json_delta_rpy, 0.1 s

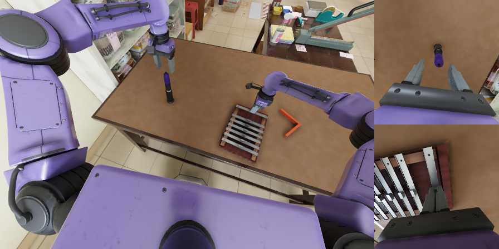R 595 -280 52, 0 0 -100, 96 -29 0, 7. L 605 209 251, 0 0 -100, 25 97 0, 59. Base. Camera 114 12 646, 47 9 -88, 19 -98 0

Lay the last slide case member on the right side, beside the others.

{"right": {"position": {"x": 0.1, "y": -0.6, "z": -2.3}, "grip": 0.00}}
